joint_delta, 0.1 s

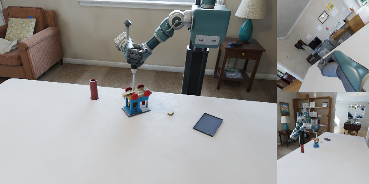R joints 3 41 28 115 92 -54 51, 511 -279 313, 35 93 -12, 94 -34 4, 0, tips 35 65 102, 21 41 65, 5 39 66, -9 34 65, -21 30 63. Torso joints 634. Base. Camera 1397 -190 662, -85 -13 -51, -15 99 1

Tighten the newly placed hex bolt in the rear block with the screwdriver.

R498493499499501503495500t500501499i501505490m500506489r499507481l499511485 B500500500
